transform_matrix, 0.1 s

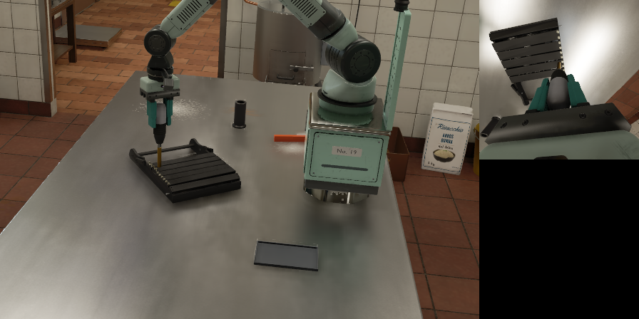R 498 77 186, 0 1 -100, 80 60 0, 34. Camera 143 1740 874, 7 -90 -42, -99 -11 6
matrix: -0.599 0.800 -0.004 0.498 0.800 0.599 0.010 0.077 0.010 0.003 -1.000 0.186; gripper: 0.034

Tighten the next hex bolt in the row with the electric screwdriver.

matrix: -0.600 0.800 -0.003 0.503 0.800 0.600 0.010 0.081 0.010 0.003 -1.000 0.188; gripper: 0.000
